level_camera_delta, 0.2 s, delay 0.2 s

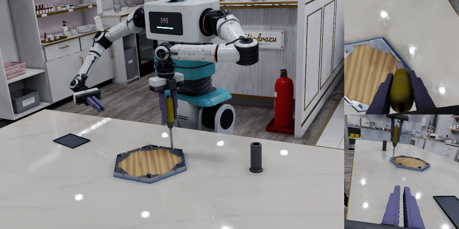R -385 630 1921, 57 23 -79, -81 0 -58, 8. L -51 569 1569, 0 100 0, 86 0 51, 34. Base. Camera 721, -2 34 94, 100 7 0

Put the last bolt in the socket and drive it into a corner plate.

R500500500500500500501 L499505500500500500490 B500500500
